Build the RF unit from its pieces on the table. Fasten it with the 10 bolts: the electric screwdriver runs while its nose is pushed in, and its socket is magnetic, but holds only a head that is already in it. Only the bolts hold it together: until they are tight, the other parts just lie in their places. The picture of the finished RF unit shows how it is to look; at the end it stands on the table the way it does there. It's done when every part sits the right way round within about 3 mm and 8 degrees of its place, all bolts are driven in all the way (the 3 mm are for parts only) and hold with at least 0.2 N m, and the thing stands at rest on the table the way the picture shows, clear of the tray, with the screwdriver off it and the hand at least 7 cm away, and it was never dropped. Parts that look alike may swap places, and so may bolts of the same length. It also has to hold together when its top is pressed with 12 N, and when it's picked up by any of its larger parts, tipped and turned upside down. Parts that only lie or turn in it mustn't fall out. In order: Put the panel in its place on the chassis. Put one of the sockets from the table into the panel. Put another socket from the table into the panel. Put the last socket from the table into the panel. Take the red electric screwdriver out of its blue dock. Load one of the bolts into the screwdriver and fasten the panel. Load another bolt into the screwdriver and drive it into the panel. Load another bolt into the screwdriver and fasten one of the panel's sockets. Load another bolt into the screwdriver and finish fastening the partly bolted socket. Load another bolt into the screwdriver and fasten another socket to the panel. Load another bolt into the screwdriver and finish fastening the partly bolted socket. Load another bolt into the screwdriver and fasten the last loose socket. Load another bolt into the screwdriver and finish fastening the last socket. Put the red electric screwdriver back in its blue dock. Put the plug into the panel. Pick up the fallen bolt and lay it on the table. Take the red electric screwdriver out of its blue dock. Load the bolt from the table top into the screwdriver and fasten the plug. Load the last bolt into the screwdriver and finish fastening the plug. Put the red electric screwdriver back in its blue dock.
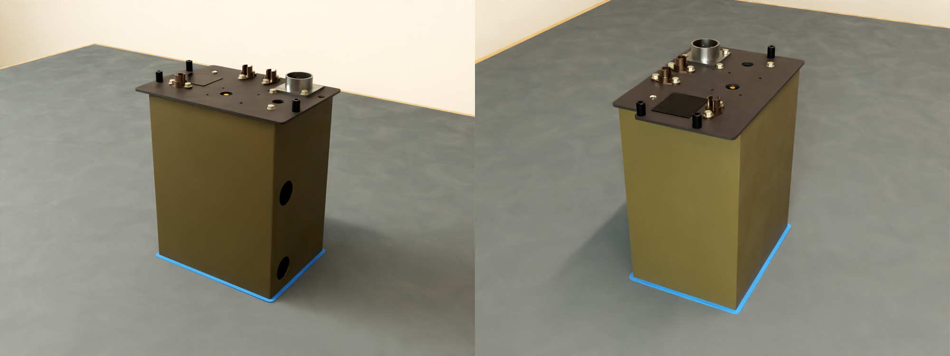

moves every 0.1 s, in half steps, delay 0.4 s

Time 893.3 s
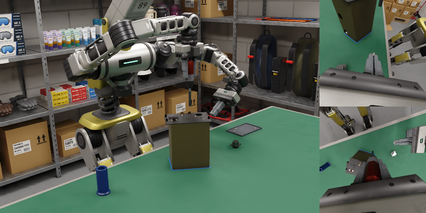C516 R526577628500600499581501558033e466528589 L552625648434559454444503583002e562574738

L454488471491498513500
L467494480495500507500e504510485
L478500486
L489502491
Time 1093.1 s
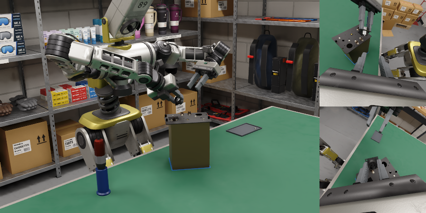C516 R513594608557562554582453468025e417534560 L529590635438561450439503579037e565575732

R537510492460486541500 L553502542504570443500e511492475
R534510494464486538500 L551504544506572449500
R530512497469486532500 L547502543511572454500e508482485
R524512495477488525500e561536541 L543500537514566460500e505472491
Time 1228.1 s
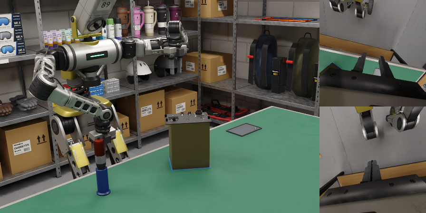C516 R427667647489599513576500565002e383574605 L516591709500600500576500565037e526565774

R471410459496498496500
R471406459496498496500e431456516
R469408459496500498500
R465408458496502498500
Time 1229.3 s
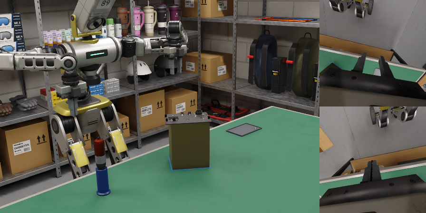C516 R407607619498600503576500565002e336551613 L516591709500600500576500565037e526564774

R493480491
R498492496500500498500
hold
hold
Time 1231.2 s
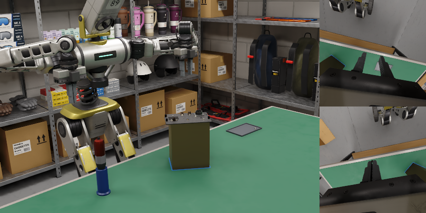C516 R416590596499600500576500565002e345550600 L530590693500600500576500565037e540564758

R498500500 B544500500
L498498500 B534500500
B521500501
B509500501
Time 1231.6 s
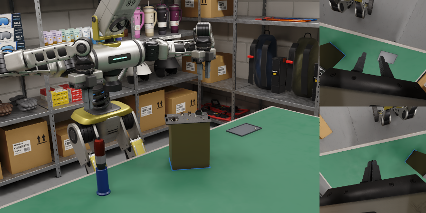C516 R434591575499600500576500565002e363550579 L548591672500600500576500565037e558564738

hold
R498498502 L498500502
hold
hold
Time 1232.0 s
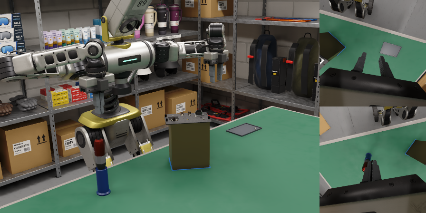C516 R444591563499600500576500565002e373550567 L558591660500600500576500565037e568564726

hold
hold
hold
hold
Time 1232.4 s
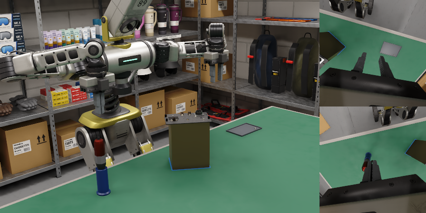C516 R444591564499600500576500566002e373550567 L558591661500600500576500565037e568564726

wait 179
R500498502
R505496509500498498500
R511492523500496496500
R516488538499494494500
R524484552499492492500
R534480565499488490500
R541478576499486488500
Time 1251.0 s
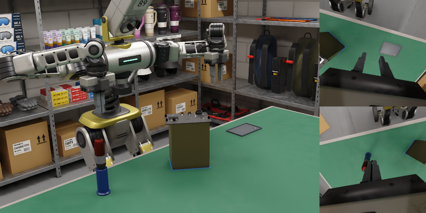C516 R444590564500600500576500566002e374550567 L558591660500600500576500565037e568564726

R546478583500486486500e535462492
R550482585500484486500
R554492586498484484500
R560502588498484484500
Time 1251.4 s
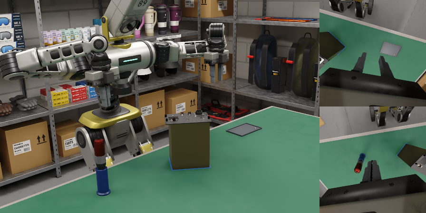C516 R450587575505600499571497570002e376547566 L558591660500600500576500565037e568564726

R564506583498484484500e580450493
R567508579496484484500
R567514575496484484500
R568520571496482482500e596466509
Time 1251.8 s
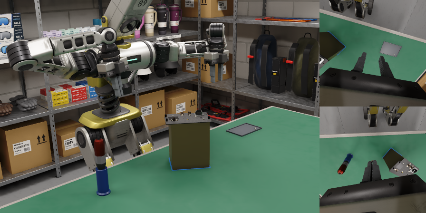C516 R460583593516599498562491578002e386538564 L558591660500600500576500565037e568564726

R572522564496482482500
R574526564494484483500
R578530564494486485500e613478533
R582532563494486485500
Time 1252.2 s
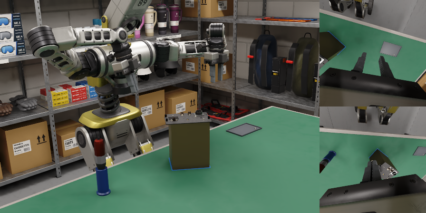C516 R474585610527596498551488585002e406528563 L558591660500600500576500565037e568564726

R579532559494484483500
R577536554494484483500
R578544547492486485500
R579550543492488485500e590520550
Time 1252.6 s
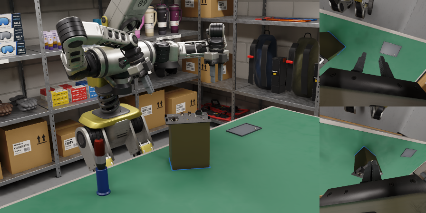C516 R489591624538593497539487591002e429522568 L558591660500600500576499565037e568564726

R577552543492488485500
R575552542492488485500
R577556538492488487500
R580560531492488487500
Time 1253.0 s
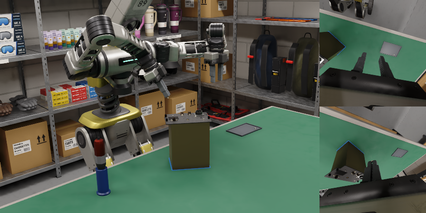C516 R506599636548588497527488596002e451523577 L558590660500600500576499565037e568564726

R580560527490490487500
R577560523490490487500e548572533
R577560521492490487500e538600514
R572562516493490489500e529616505
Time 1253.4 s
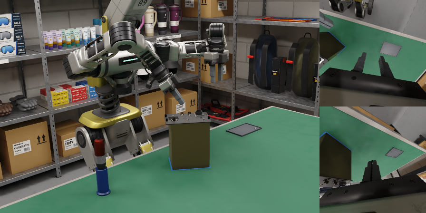C516 R522611645556583497517491598002e467531588 L558591660500600500576499565037e568564726

R560560511493492491500e519610506
R546558511493494493500e509598509
R533556508495496494500e503586510
R521550504498498496500e499568508
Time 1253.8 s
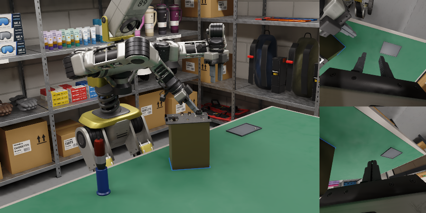C516 R538624651564577497509496599002e478546595 L558591660500600500576500565037e568564726

R508542499
R502532498498500498500
R500522500
R500514502
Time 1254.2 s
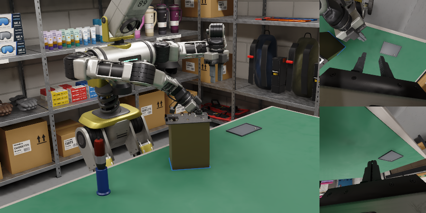C516 R548636654567574497504499600002e481567597 L558591660500600500576500565037e568564726

hold
hold
hold
hold
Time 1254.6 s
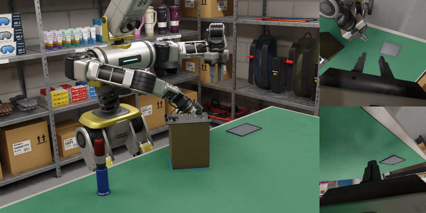C516 R549643654568573497504501600002e480574598 L558591660500600500576500565037e568564726

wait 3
R500504500
R500508500e496518496
R500516500
R500522498e492532499
R500526500
R500526500
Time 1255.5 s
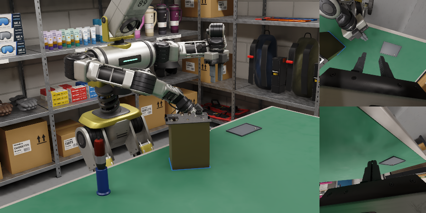C516 R550644654568573497504501600002e480574598 L558591660500600500576500565037e568564726

R500520502
R500514500
R500508500
R500506500
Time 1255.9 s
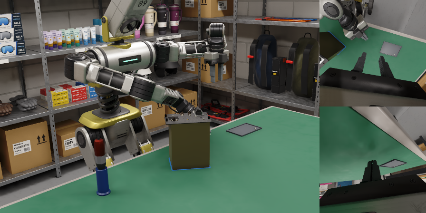C516 R550648654568573497504501600002e479580598 L558590660500600500576500565037e568564726

R500504500
R500504500
hold
hold
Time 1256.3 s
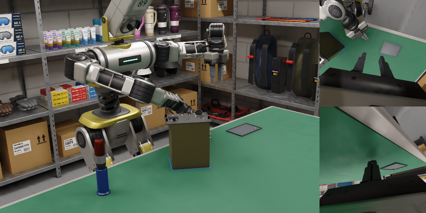C516 R550652654568573497504501600002e479582599 L558591660500600500576500565037e568564726

hold
hold
hold
hold
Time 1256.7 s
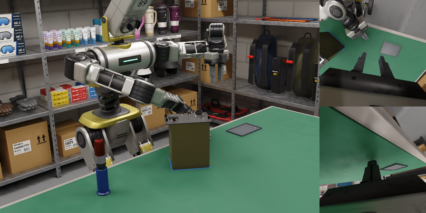C516 R550653655568573497504501600002e479583599 L558591660500600500576500565037e568564726

hold
hold
R500500498500500500515
R500500498500500500504
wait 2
R500500500500500500506
hold
R500500500500500500504
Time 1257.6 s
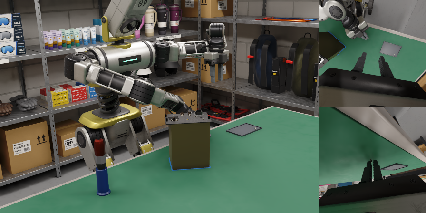C516 R550653654568573497504501600002e479583599 L558591660500600500576500565037e568564726

hold
R500500500500500500505
hold
hold
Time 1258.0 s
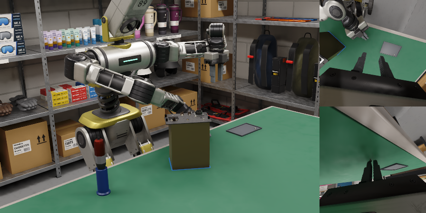C516 R550653654568573497504501600009e479583599 L558591660500600500576500565037e568564726

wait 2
R500496500
R498492500
R496484500
R496476502
R494470503
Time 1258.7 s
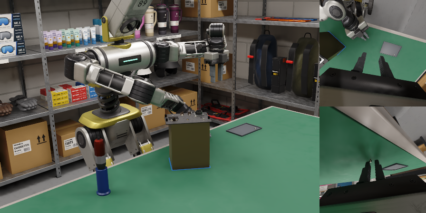C516 R550653654568573497504501600014e479583599 L558591660500600500576500565037e568564726

R492470501
R494474499
R496480500
hold
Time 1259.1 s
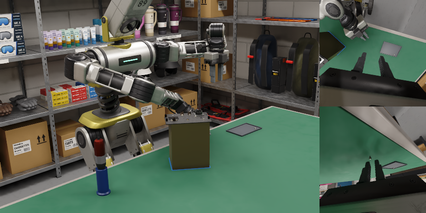C516 R549649654568573497504501600014e479581598 L558591660500600500576500565037e568564726

R500496500
hold
hold
hold
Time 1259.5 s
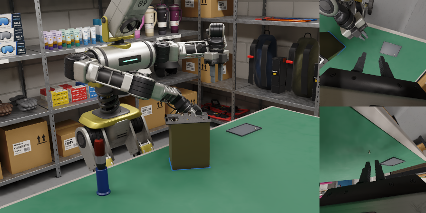C516 R548644655568573497504501600014e479577596 L558591660500600500576500565037e568564726

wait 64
R500498500500500500516 L500502500500498500497
R502490498 L498504500500490500507
R502480498 L496510498500480500505
R498468496502502502500e497488488 L496516496500466500500
R489456493 L493522495500450500497
R479444490502502504500 L491530495500436500500
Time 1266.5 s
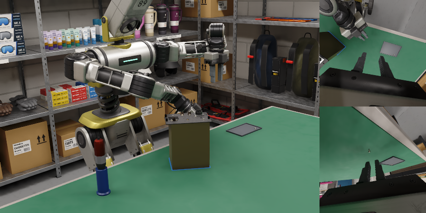C516 R548643655568573497504501600027e479577596 L558591660500600500575500566035e568564726

R467438490505504506500 L489534495500426500497
R454438487505508507500 L491538493500418500500
R446438482507508509500 L491538491500416500497
R439440477507508509500 L489538491500414500500
